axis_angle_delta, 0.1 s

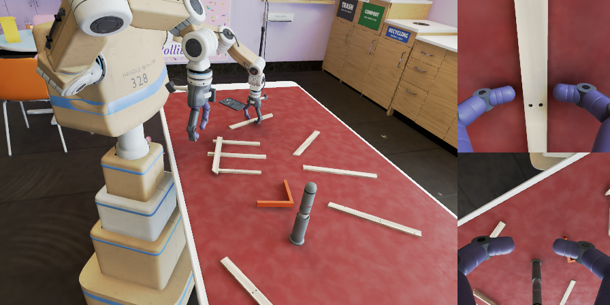R 349 -212 339, 0 0 -100, 0 100 0, 38, tips 0 -27 130, 0 27 130. L 387 554 1, 1 0 -100, 77 -64 1, 37, tips 0 28 130, 0 -27 130. Base. Camera 575 -885 758, -17 81 -56, 97 24 6

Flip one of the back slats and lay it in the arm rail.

right position: 0.0 0.0 0.0; rotation: 0.86 -0.51 -0.02 0.1; gripper: 3.8; thumb: 0.0 0.0 0.0; index: 0.0 0.0 0.0
left gripper: 2.8; thumb: 0.0 -0.5 0.0; index: 0.0 0.5 0.0
base: 0.0 0.0 0.0
